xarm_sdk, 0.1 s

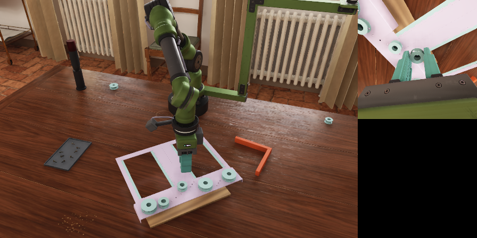R 439 145 874, 1 0 -100, -89 -45 -1, 28. Camera 1028 359 1478, -76 -30 -58, -35 93 -1
arm.set_servo_cartesian([439.1, 145.5, 873.6, -179.7, -0.1, -63.4])
arm.set_gripper_position(251)

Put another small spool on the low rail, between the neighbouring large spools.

arm.set_servo_cartesian([438.8, 196.5, 876.6, -179.7, -0.1, -53.9])
arm.set_gripper_position(234)
